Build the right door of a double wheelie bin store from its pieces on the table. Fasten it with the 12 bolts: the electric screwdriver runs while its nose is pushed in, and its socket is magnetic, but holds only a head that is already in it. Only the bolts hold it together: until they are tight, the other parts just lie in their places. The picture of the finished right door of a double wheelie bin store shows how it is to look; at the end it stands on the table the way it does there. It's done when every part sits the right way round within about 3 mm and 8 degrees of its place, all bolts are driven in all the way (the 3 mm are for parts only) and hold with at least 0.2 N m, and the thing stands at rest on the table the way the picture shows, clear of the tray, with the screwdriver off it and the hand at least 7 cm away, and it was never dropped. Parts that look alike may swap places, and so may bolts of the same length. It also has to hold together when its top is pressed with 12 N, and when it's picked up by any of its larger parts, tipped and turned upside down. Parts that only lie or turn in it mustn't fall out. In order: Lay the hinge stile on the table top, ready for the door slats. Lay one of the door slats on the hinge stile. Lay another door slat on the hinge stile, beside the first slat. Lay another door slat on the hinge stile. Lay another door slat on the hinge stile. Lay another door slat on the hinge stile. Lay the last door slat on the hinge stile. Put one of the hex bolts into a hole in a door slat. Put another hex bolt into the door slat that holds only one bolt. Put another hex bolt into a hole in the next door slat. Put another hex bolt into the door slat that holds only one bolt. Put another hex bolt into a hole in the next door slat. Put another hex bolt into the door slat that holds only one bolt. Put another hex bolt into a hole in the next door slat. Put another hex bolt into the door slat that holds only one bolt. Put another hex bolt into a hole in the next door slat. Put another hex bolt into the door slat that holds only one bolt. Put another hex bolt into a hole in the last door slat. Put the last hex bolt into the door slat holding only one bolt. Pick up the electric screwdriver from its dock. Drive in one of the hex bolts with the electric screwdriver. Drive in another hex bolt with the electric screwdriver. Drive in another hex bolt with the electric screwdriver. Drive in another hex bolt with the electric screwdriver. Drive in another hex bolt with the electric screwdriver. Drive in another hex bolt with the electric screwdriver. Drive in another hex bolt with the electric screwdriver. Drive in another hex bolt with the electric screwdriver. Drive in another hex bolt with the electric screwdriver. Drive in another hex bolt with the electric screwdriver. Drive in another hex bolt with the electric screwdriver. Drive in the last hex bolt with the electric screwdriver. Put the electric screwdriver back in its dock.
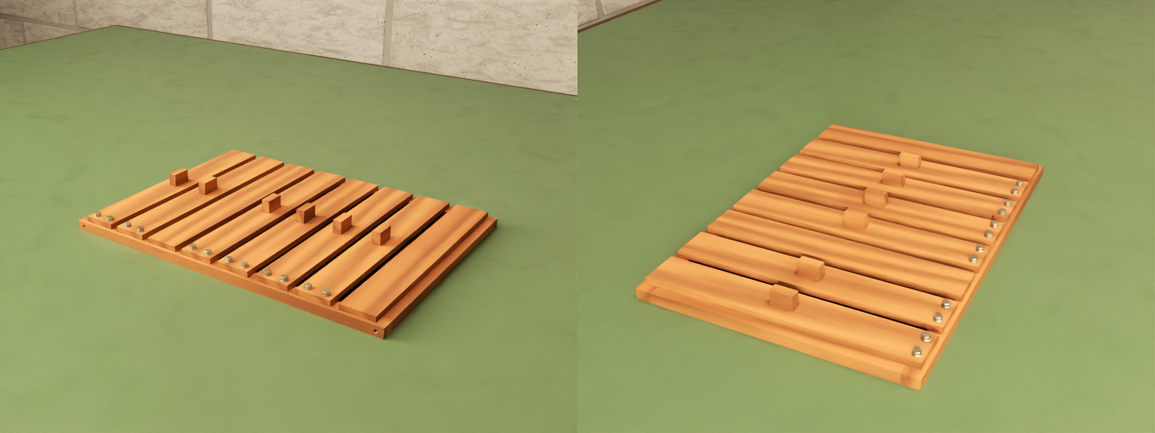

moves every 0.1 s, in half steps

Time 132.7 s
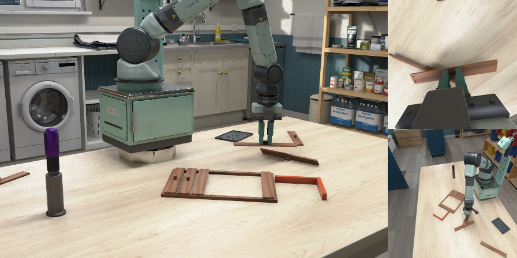C513 R562605628500600500400500505017e530472622

R475498402498556500500
R467498404498558500500
R461500414500556500500
R455502411500558500500
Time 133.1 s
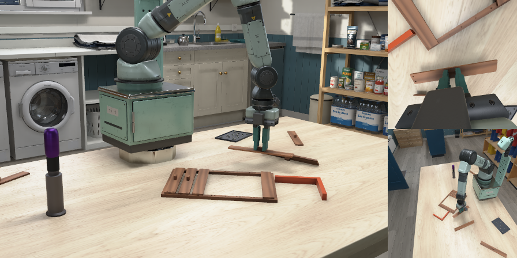C513 R554604607500600499412500548017e526470611

R449504411500560500500
R441502415500560500500
R435500416498562498500
R434500424498560500500
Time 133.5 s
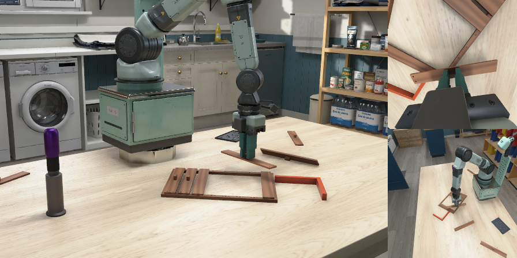C513 R541605588500600499443501582017e520469600

R434502430500560500500
R432502434500562500500
R429506444500560500500
R431512452500556500500
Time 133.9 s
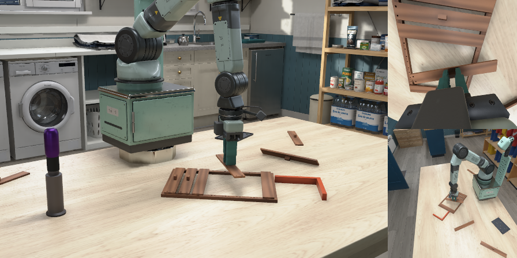C513 R526606575500600499486501599017e512468590

R434518460500550500500
R452524469498538500500
R469526480498522500500
R485522489500510500500
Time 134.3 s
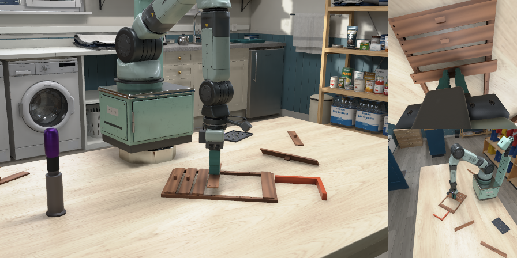C513 R517611569500600499511501599017e508472581

R496514496
hold
hold
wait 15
R500502500
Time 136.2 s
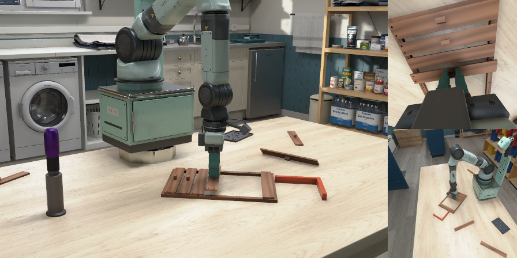C513 R517612569500600499511501599017e508473580

R502506500
R502510498502500498500
R502512498
R500510498
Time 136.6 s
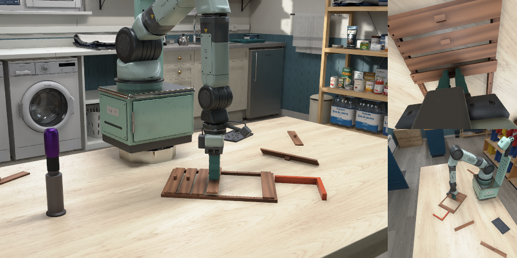C513 R517614568501600500511500599017e508475578

R498508500
R498506500
R500504500
R500502500
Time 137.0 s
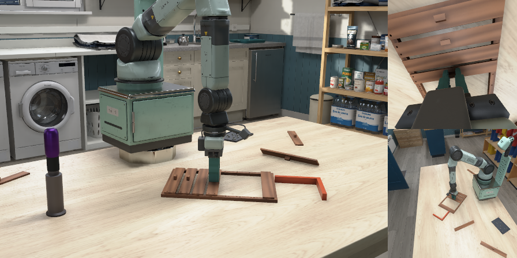C513 R517615568501600500511500599017e508476577

R500502500
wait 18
R500502498500500500515
R500500498500500500511
hold
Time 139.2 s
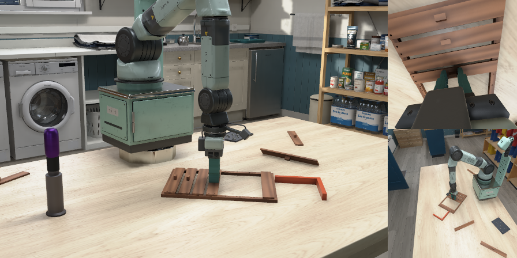C513 R517615568501600500511500599032e508476577

hold
hold
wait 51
R500494500
R500486500
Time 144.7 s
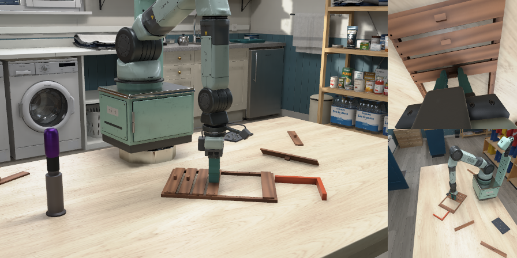C513 R517615568501600500511500599028e508476577

R504474500498496500500
R510466503498490500494
R524468507494476500500
R537472512488462499500
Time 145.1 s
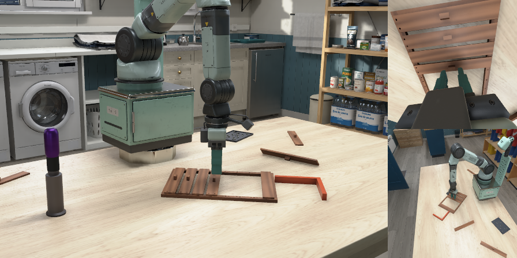C513 R520609569501600497501503600027e508470583

R547480515486450499504
R555486517484444497507
R559490521484442495500
R559494525484440493500
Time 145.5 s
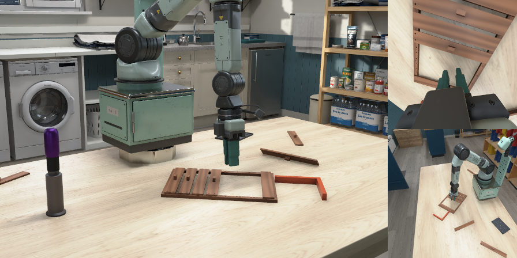C513 R531605573507599488462514591019e516468595

R560496531484440491500e537502558
R562496538484440491500
R560498541487440489500
R558498539489442487500
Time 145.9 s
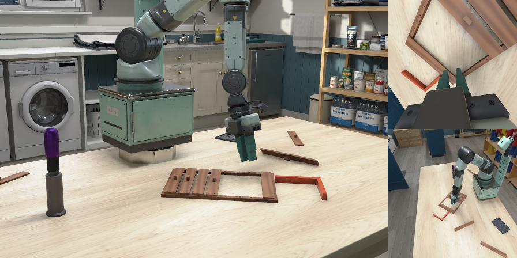C513 R544604581521596483427527563019e523469607

R558496541491440485500
R558496543493440484500
R553498547495440484500
R549500551495440484500
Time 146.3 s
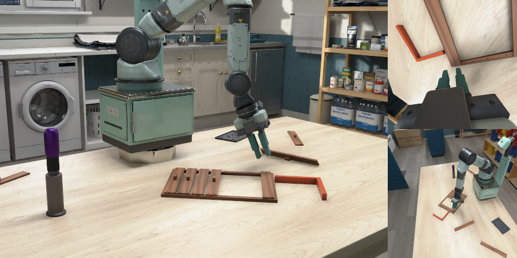C513 R557604591538592491411539522019e526470610

R547500555497442482500
R547498557501442482500e507514488
R547498559503442482500
R545502563505440482500
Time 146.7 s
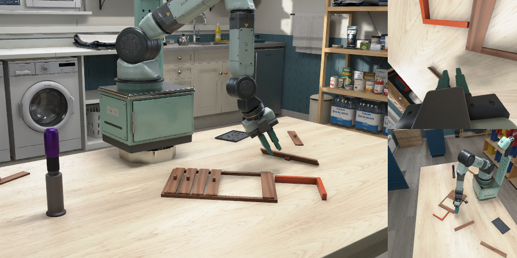C513 R567603604550586511416551482019e527473608

R540508564505440484500
R538514566507440484500e513536477
R534522566509442486500
R531524562511448489500
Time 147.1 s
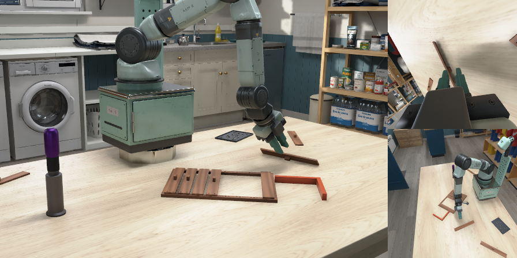C513 R575606618548579538438562451019e530481602

R521520549509460490500
R510514533504474494500
R503506518502486496500
hold
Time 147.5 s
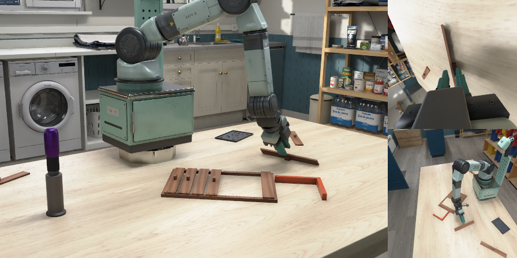C513 R578610626542574552454567442019e533487601

hold
hold
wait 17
R502502500500500500496
R504504502
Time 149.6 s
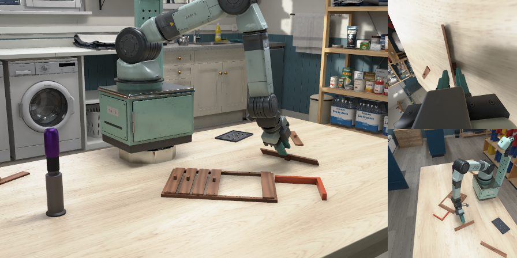C513 R578610626542574552454567442019e533488601

R506508506
R509512511
R513518513
R513518513
